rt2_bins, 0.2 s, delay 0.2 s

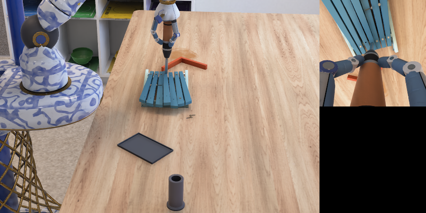R 414 361 171, -2 1 -100, -69 72 3, 28, tips 0 -25 146, 16 9 145, -18 14 146. Base. Camera 531 -1468 903, -7 87 -48, 100 8 0

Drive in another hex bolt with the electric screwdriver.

0 128 128 128 128 128 128 231 128 128 128 128 128 128 128 128 128 128 128 128
